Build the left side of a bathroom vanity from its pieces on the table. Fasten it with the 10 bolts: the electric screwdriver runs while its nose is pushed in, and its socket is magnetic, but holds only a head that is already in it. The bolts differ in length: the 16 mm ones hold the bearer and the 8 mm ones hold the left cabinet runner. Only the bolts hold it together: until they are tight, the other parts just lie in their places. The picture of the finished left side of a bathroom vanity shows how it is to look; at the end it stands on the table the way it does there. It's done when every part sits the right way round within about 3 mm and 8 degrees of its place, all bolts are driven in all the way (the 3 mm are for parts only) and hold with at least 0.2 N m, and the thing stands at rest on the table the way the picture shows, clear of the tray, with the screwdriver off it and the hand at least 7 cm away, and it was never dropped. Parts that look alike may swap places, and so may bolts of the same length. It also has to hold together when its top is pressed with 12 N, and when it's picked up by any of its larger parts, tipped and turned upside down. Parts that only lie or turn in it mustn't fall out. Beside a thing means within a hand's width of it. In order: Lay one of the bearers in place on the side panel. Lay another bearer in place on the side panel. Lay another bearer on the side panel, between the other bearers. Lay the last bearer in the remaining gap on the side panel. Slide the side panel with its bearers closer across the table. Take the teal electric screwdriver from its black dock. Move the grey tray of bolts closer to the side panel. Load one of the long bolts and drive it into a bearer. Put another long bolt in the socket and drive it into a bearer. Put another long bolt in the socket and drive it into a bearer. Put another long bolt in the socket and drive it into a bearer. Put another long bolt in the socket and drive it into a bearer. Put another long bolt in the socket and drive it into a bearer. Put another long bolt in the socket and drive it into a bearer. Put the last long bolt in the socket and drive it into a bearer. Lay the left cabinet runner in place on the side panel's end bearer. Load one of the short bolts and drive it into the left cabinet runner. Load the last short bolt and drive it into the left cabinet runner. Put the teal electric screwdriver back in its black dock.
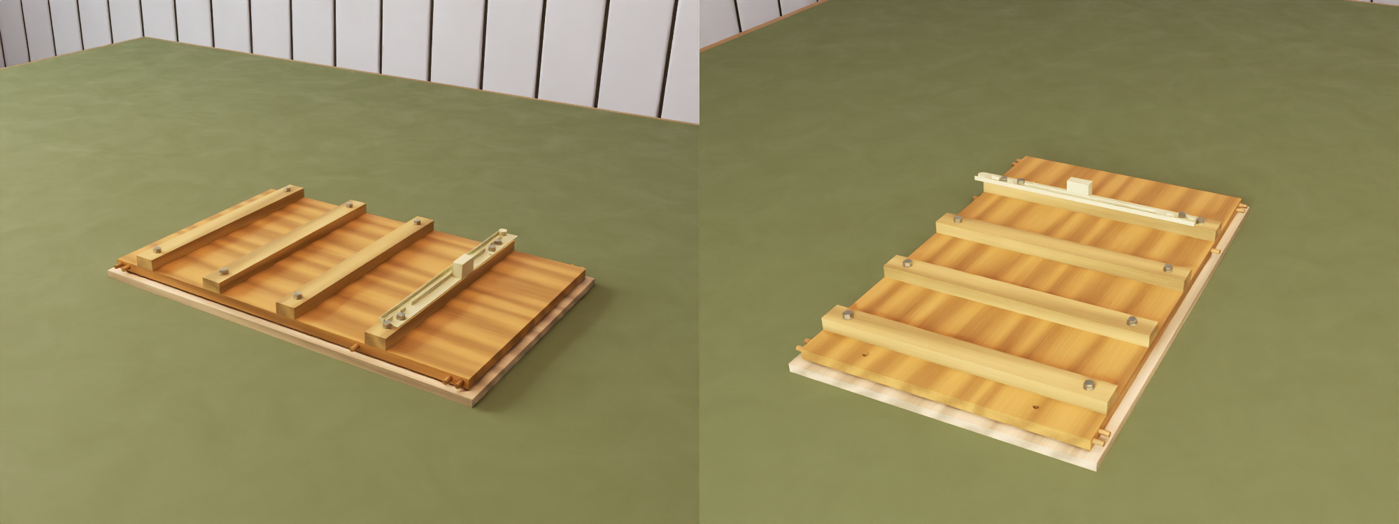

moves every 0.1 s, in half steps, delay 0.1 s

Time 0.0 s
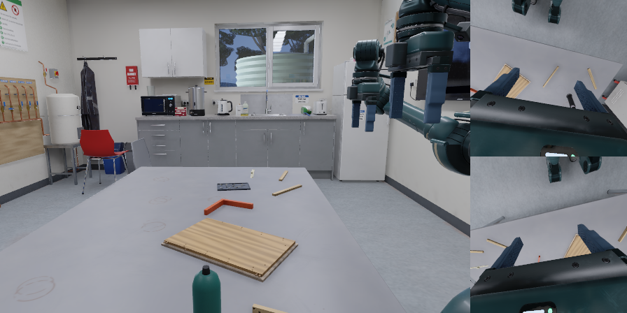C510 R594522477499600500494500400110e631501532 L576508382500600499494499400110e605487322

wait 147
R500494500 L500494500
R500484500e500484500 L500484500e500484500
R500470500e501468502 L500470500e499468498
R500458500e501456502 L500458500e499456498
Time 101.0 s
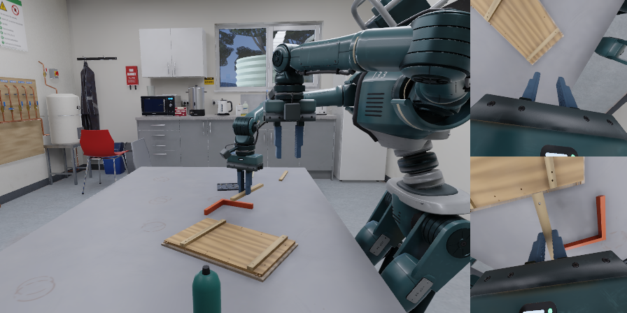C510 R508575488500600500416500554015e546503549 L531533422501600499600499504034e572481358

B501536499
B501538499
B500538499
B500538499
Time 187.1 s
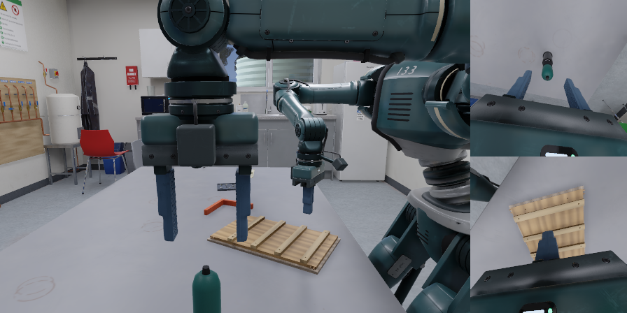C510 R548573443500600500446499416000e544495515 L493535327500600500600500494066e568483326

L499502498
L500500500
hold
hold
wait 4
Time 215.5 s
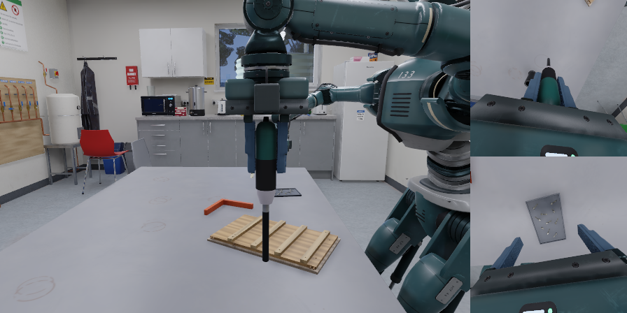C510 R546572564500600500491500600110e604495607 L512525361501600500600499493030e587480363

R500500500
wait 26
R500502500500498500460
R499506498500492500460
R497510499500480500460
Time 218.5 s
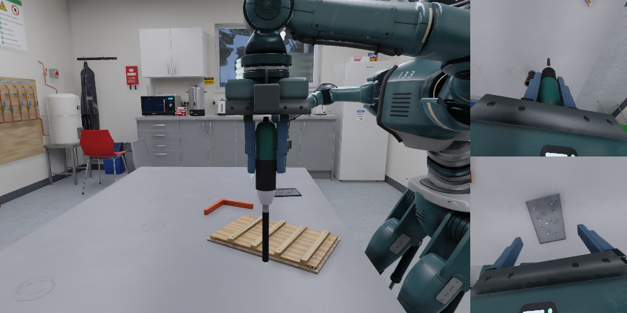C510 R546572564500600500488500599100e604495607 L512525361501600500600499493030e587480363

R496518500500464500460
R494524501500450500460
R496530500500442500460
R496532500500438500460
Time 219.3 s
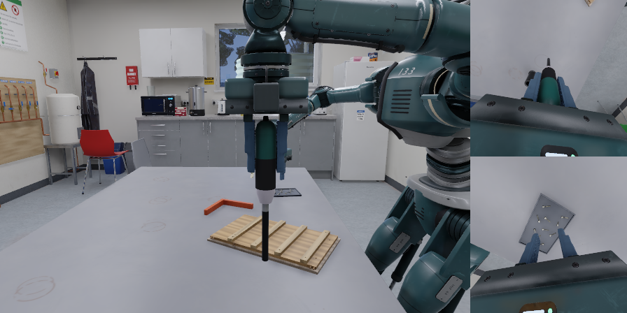C510 R544585563501600500419500558028e599499604 L512525361501600500600499493030e587479363

R495528502501440502500
R495526502500444500500
R496520502500458500500
R498514501498472501500
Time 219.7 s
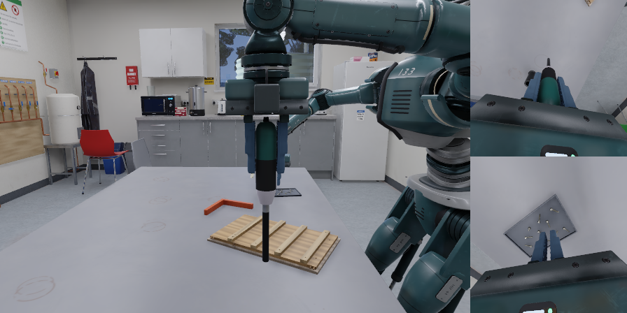C510 R543590564500600501402500522008e598501602 L512525361501600500600499493030e587479363

R500506500498486501500
hold
hold
hold
hold
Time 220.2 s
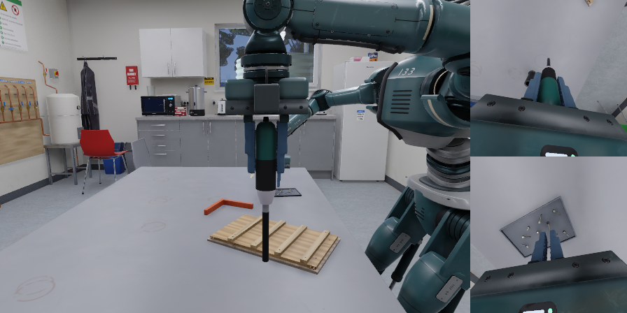C510 R543591564500600500401500516008e598501602 L512525361501600500600499493030e587479363

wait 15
R497506499
R497516497
R498524496
R498528496
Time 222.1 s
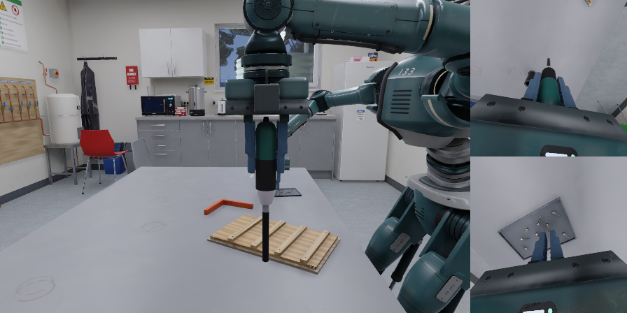C510 R543594563500600500401500516008e597503602 L512525361501600500600499493030e587479363

R498524496
R499514498
R499508498
hold
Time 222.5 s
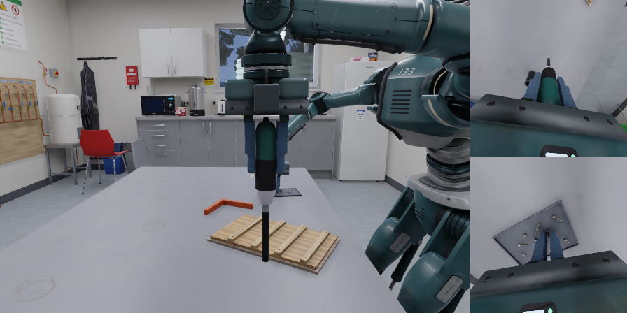C510 R542598563500600500401500516008e595505600 L512525361501600500600499493030e587479363

R500502500
R500502500500500500492
hold
hold
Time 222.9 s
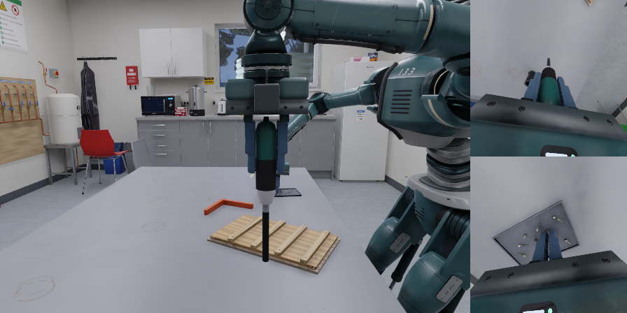C510 R543598563500600500401500516002e595505600 L512525361501600500600499493030e587479363

hold
hold
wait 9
R500496500 L500500509502500499500
R498486501 L499502522504500500500
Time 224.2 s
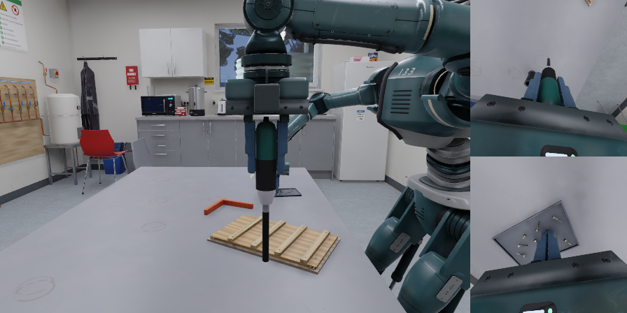C510 R542597563500600500401500516002e595505600 L512525362501600500600499493030e587479363

R497472499 L502504545509500500500
R500456496 L507506571513500499500
R494448481494496501500 L508506588517500499500
R487450460486490502500 L508506597519500498500
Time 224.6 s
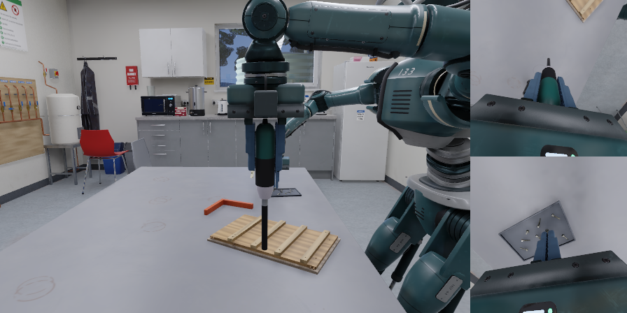C510 R542589561499600498401500515002e597501602 L513527376501600509600500493030e587480362

R477458438477486503500 L507504600521500497500
R466464423470484507500 L507502604521500497500
R460468413466482508500 L508506602519500498500e492500506
R457468407465480509500 L507510600520500500500
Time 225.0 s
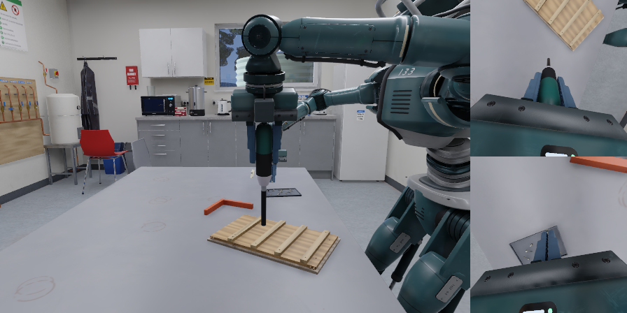C510 R535581545497597478400497503002e593501599 L515528398503597523600499493030e585481363

R458468405465480511500 L507514600522500499500
R462470408466482513500 L508516603521500497500
R463472411467484514500 L509512605519500498500
R466474417467484514500 L508506603520500500500e481504517
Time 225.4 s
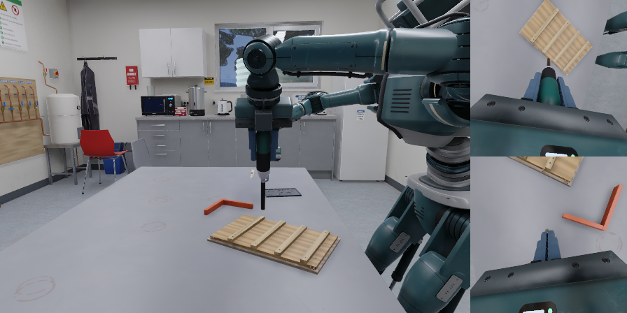C510 R526574525494588454401488490002e588506594 L516531420504593537600499493030e582484365

R471476430473486512500e479516477 L507504600522500499500
R480482450482492508500 L508506597521500497500
R489490470490496507500 L508506597519500498500
R497498488 L510506596520500500500
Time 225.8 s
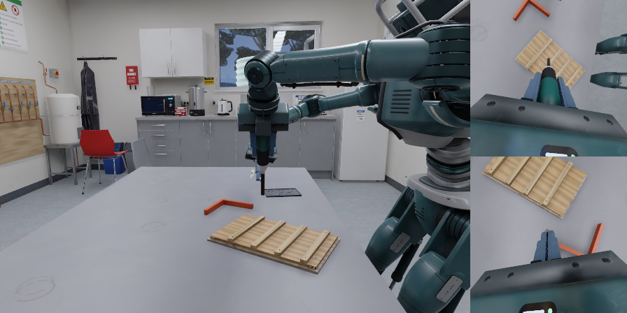C510 R522570513492580441403479486002e584508590 L518533442505586551600499493030e577485370

L508504597520500500500
L506506598520500500500
L503508597520500500500
L504508594521500497500e472516536
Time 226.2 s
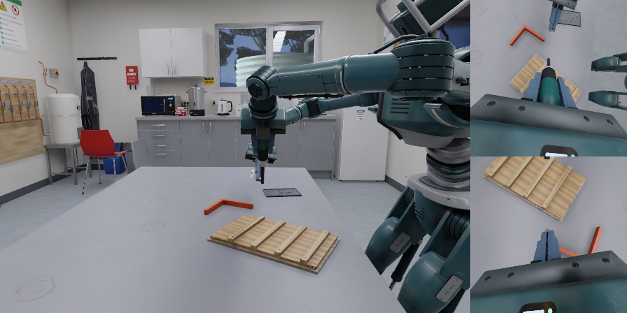C510 R522570513491580440403479486002e584509590 L519534463505578562600500492030e571489376

L506512587517500499500
L504516575513500501500
L504514555509500500500
L502514530
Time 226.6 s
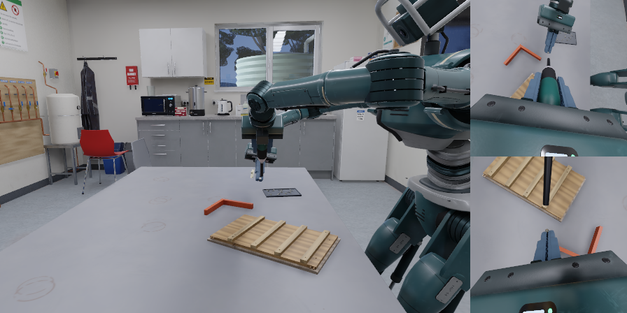C510 R522570513491580440403479486002e585509590 L521538480506571570600499492030e566493383

L501508513
hold
hold
hold
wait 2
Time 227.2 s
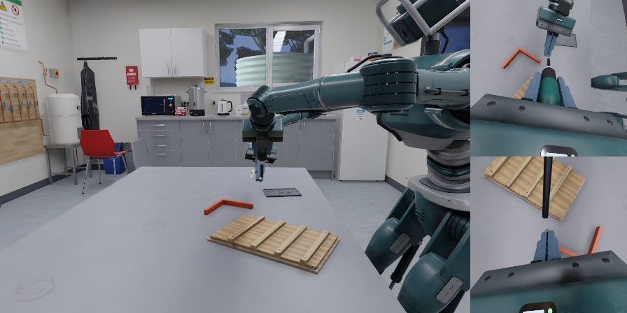C510 R522570513491580440403479486002e585509590 L521539481506571570600500492030e566493384

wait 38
L499498503
L496500506
L494504511
L492506517
L492506517
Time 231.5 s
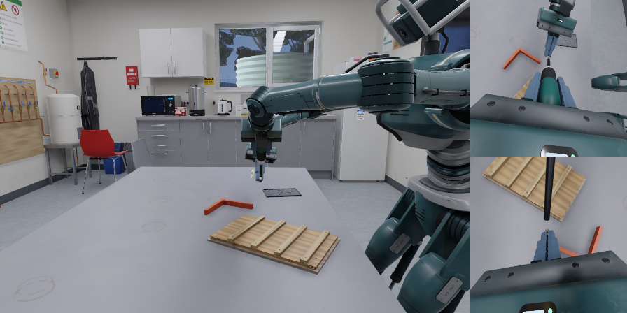C510 R522570513491580440403479486002e585509590 L520540483506571570600500492030e564494387

L497504512
L499504507
L502504504
L502504504
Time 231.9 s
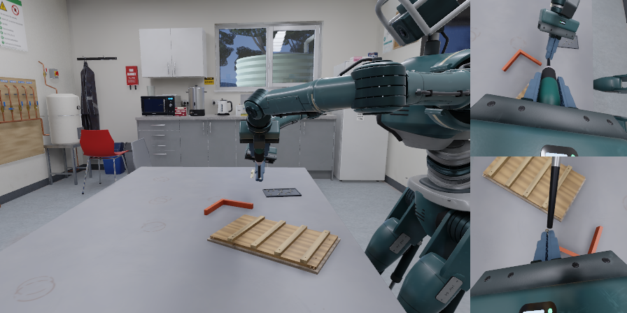C510 R522570513491580440403479486002e585509590 L519541486506571570600500492030e563494388

L502504505
L503502503
L503502501
L503502501
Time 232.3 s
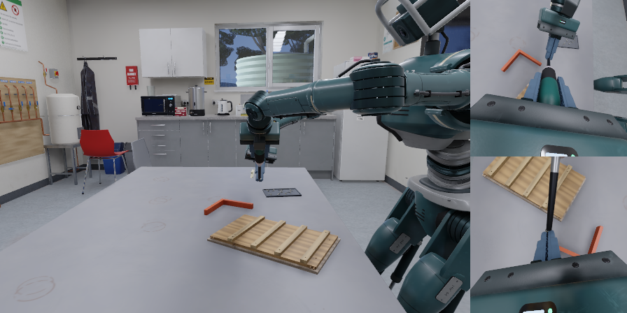C510 R522570513491580440403479486002e585509590 L519542486506571570600500492030e563495389

L503502501
R501498497498502496500 L504502500
R503498497499512487500 L503502501
R503500497497524479500
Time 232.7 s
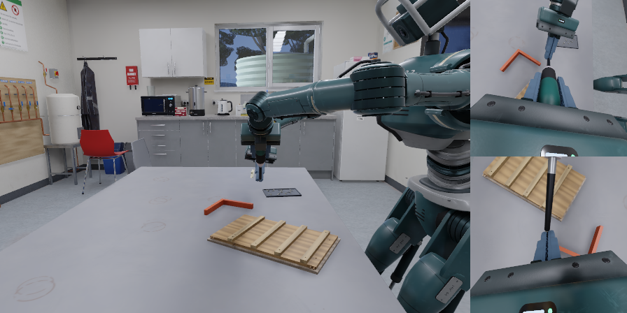C510 R522570513492580440403481487002e584509590 L520542486506571570600500492030e564495388

R504498498497528473500
R504496498498526475500 L500500504
R502496499498514486500 L498502505
L498504505
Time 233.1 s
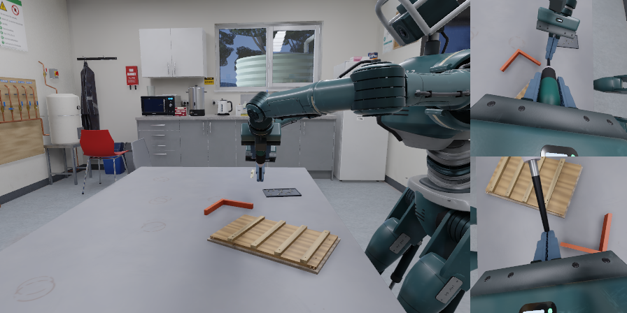C510 R523570513495581441400498506002e584508589 L520543487506571570600500492030e563495389

L501508506
L501508508
R502496495498500501500 L502508510
hold
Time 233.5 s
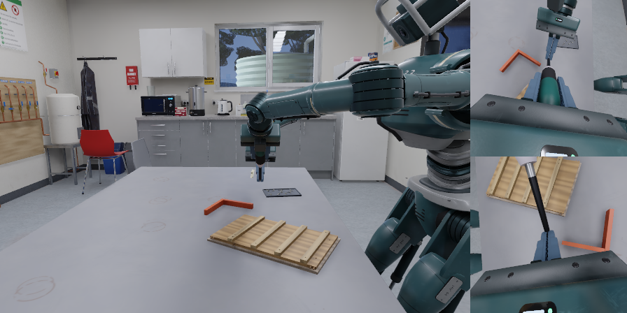C510 R523571513495581441400499507001e584508589 L520543487506571570600499492030e563496390

L501502502
L501498497
L501496497
L501496497
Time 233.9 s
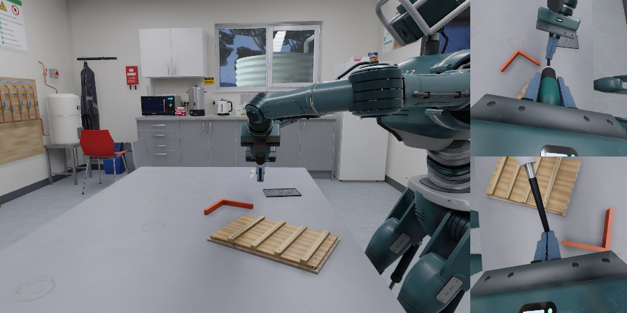C510 R523571513495581441400499507001e584508589 L520543487506571570600499492030e563495389

hold
hold
hold
hold
hold
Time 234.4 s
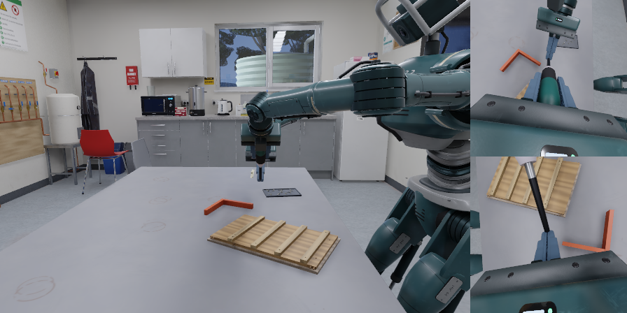C510 R523570513495580440400499507002e584508589 L520543487506571570600500492030e563495389

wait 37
R499500498500500500515
R499500498500500500511
hold
L501498502
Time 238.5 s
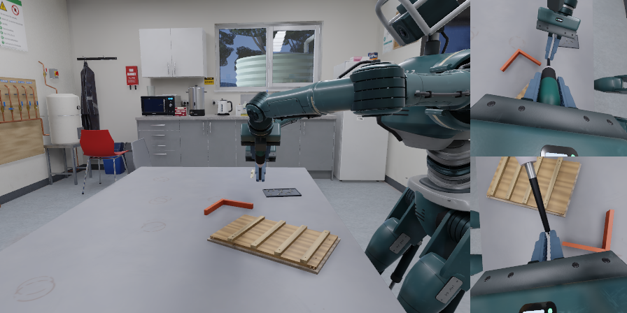C510 R522570512495580440400499507013e583508589 L520543487505571570600500492030e563495389

hold
hold
L500494496
L500488489
R501500502 L498480481500500500500
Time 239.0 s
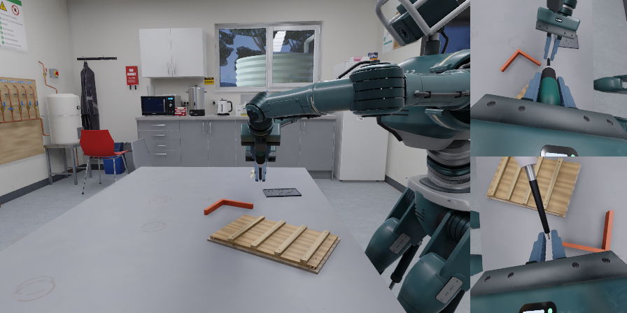C510 R522570512495580440400499507013e583508589 L520542486506571570600500492030e564495388

R502500504 L498478477496500500500
R501498513 L500482480487500501500
R501498528 L500490489475500502500
R507500545500504496497 L501500497462500504500
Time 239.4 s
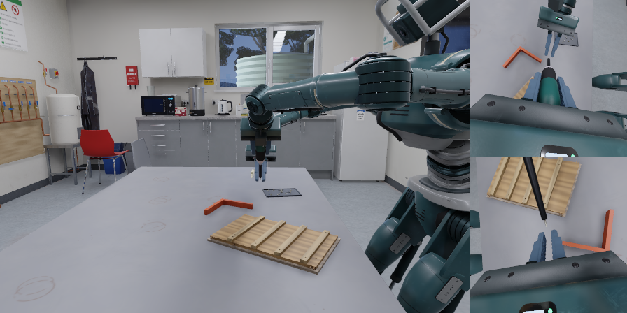C510 R523570514495580440400499507013e585508591 L520539482505576565600500492030e564489388

R516506556502514486506 L503508501455500502500
R526508559507528475500 L503510503453500503500
R537510554512540467500 L502510504451500504500e484446579
R541512550514548461500 L499508503451500504500
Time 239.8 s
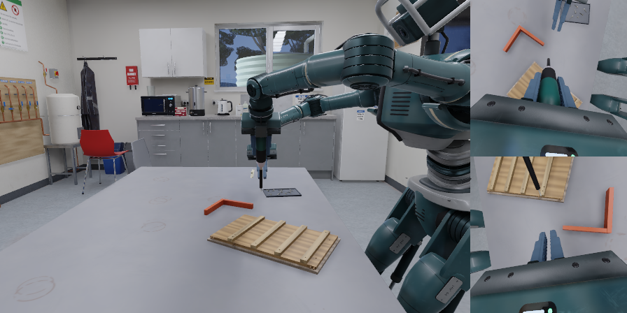C510 R527571526497583444403512522009e591506597 L520541482503593536600499492030e560478403

R544514546515552459500 L501506502454500505500
R545512543515554459500e519476518 L501512502462500504500
R543510542515556460500 L500524500475500502500
R542512545518558461500 L500528500486500502500
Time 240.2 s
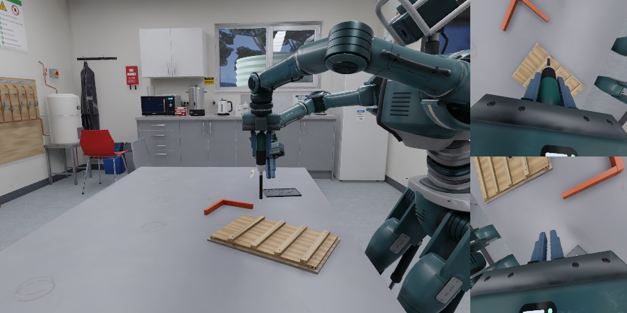C510 R536574536503588453427534559009e596501601 L520544482501600504600499493030e558474417

R544516546519558463500 L500524500494500501500
R544514546520558465500 L500514500
R542512547520558467500
R542510545521560469500
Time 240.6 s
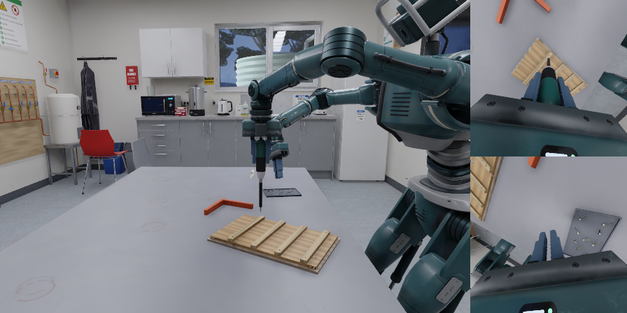C510 R546577546509593463470538588009e601499605 L520548482501600500600499493030e558475419

R545510543522560471500
R546510545523560472500e523486512
R546512545524562474500
R545514543524560476500
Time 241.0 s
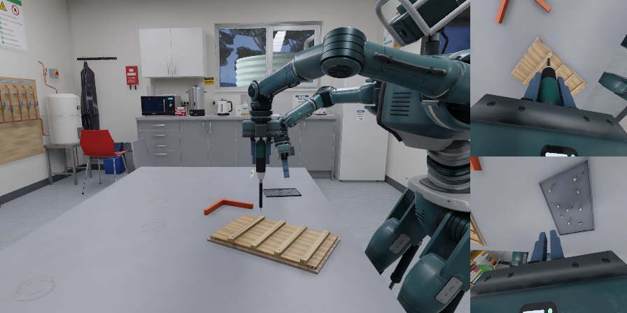C510 R555579556514595474520523595009e607496608 L520548482501600500600499493030e558474419

R541516543523556479500
R531522536521548482500 L500498500
R519536524515532489500
R509540511508516494500
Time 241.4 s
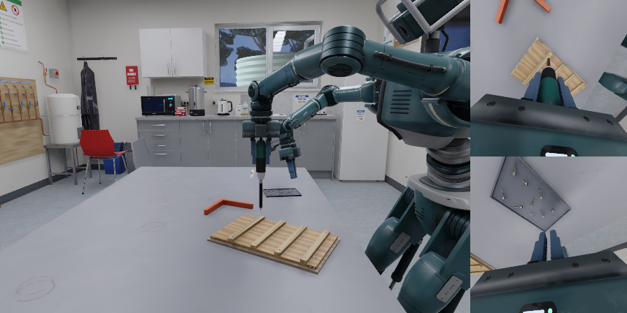C510 R563584564519597482557503582009e609497609 L520549482501600500600499493030e558475419

R503534503503506497500
R500520500
R500508500
hold
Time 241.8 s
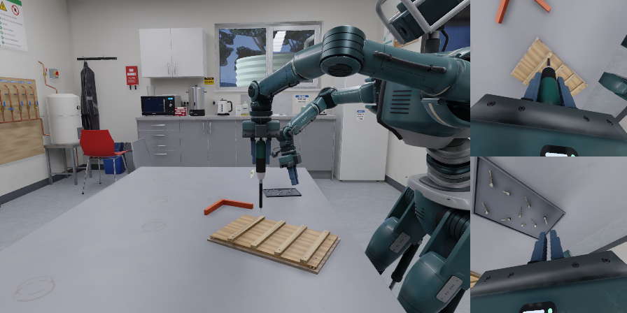C510 R563590565521596484561500579009e608499608 L520549482501600500600499493030e558475419

hold
hold
hold
hold
hold
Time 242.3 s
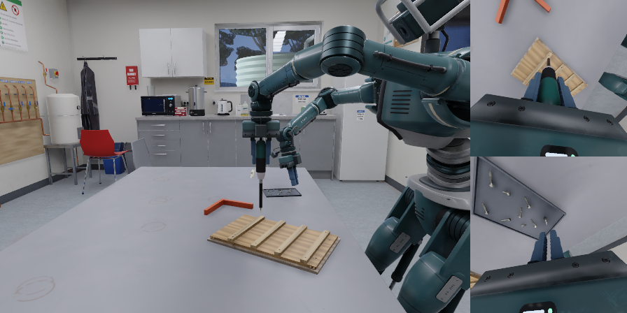C510 R563590565521596484561500580009e608499608 L520549482501600500600499493030e558475419

hold
hold
hold
hold
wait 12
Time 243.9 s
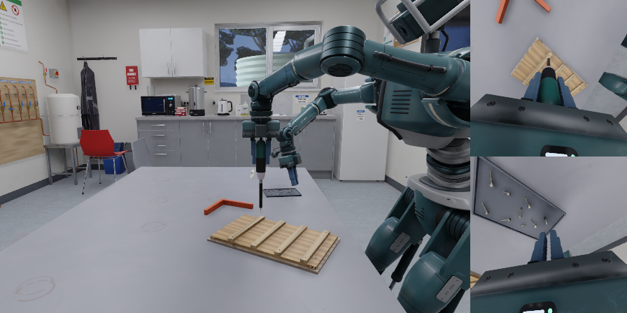C510 R563590565521596484561500580009e608499608 L520549482501600500600499493030e558475419

hold
R500502500501500502500 L501500502
R498506501506502508500 L499508503
R497512503514502516500 L500516504
R494518507519502522500 L500516504
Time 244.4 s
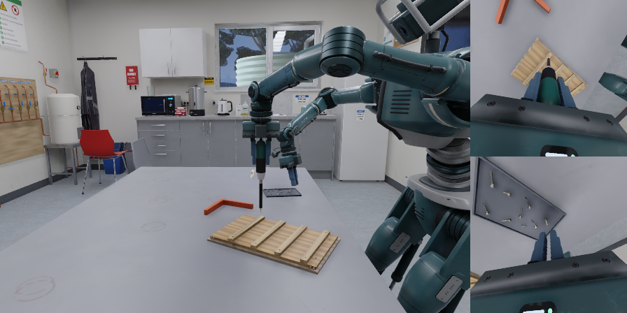C510 R563591565516598487561501579009e609499609 L520550483501600500600499493030e557476420

R492524506520504526500 L499512503
R495522502515502520500 L501508502
R497518499507500512500 L503506501
R498514501
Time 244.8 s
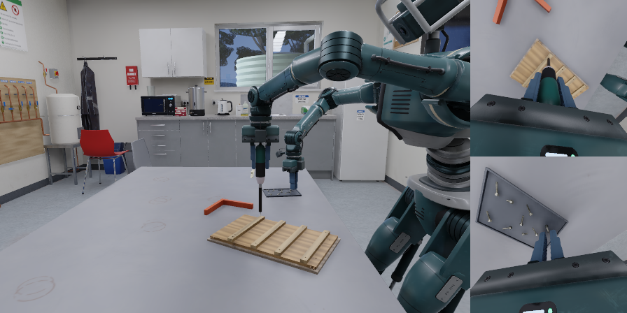C510 R562595566501600499562500578009e609500609 L520553483501600500600499493030e557477420

R500510500 L502500499
R500506500 L498500501
R503504501502500499491
L502498504
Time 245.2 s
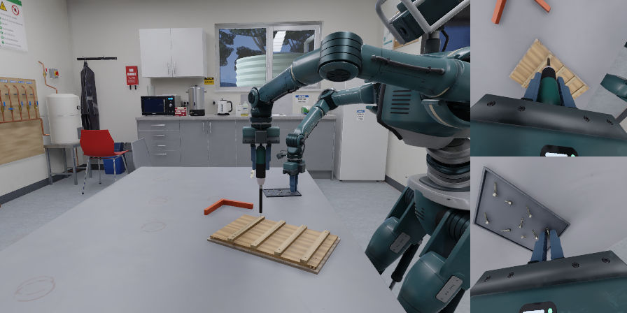C510 R562597566500600499562501578008e609501608 L520553483501600500600499493030e557477421

R500500500 L503500503
L501500497
L498500495
L497500499
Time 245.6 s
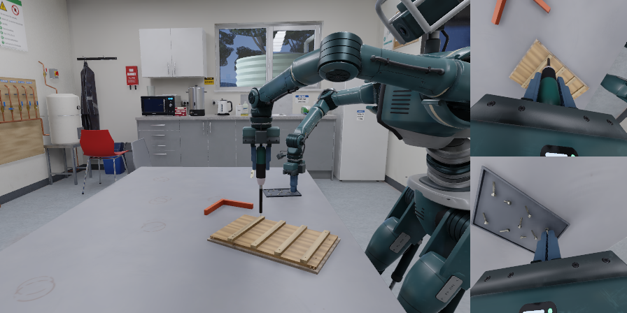C510 R562598566500600500562500578002e608501608 L520553483500600500600500493030e557477420

L500500504
L504500505
L504500500
L499498498
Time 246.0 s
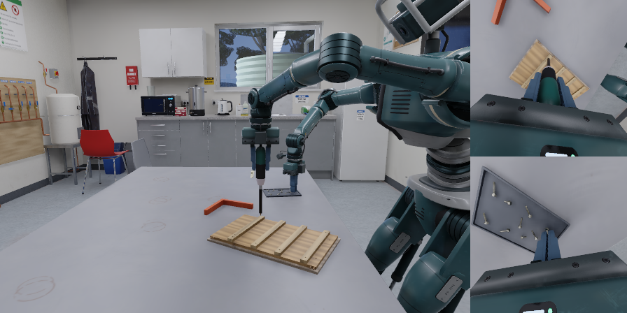C510 R562598566500600500562500578002e608501608 L520554484500600500600500493030e557477421

L495498498
L498498501
L503500503
L503502501
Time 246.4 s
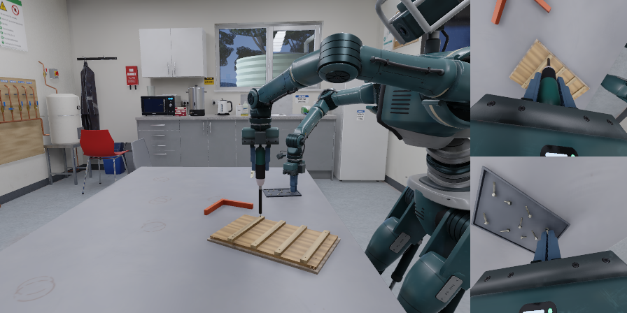C510 R562598566500600500562500578002e608501608 L520554483501600500600499493030e557478421

L501502497
L499500498
hold
L498500501
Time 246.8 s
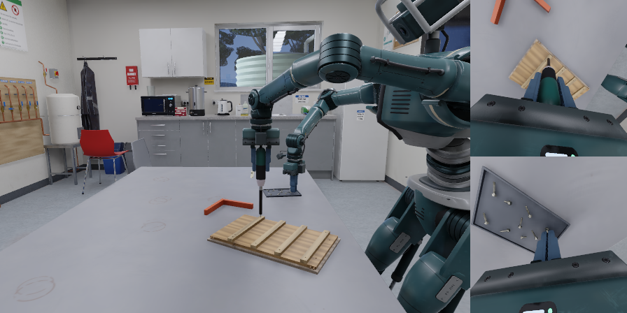C510 R562598566500600500562500578002e608501608 L520554483501600500600499493030e557478421

L500500500
hold
hold
hold
hold
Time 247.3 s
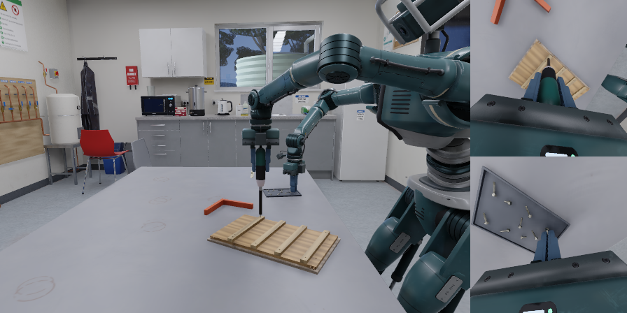C510 R562598566500600500562500578002e608501608 L520555483501600500600499493030e557478421

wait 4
R500498500
R500490500 L500502500
R501476502 L500506500
R500460500498498501500 L502506499
R497450497498492501500
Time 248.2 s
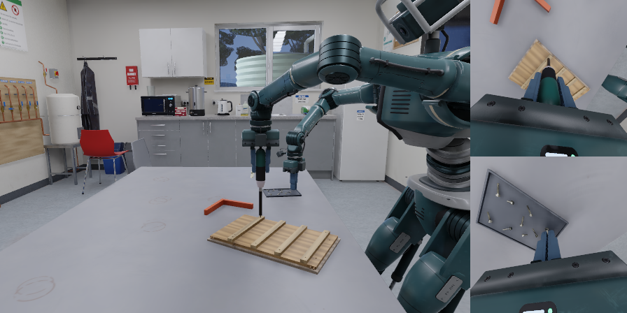C510 R562593566500600499562501579002e611499610 L520556483501600500600499493030e557479421

R492454491494480501500 L502502499
R488466483492466501500 L500502500
R486480478488456503500 L499504503
R482488473487450506500e489492496
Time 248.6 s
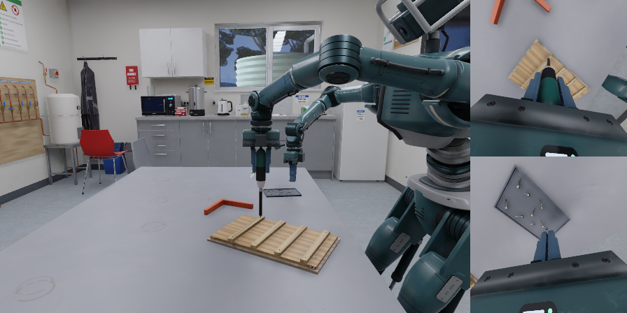C510 R560585563499600493542507591002e612497610 L520556483501600500600499493030e557479421

R481490471486448508500 L502506504
R480488469486446508500 L503506501
R481488471487446510500 L504508498
R482488473488448512500 L501510497
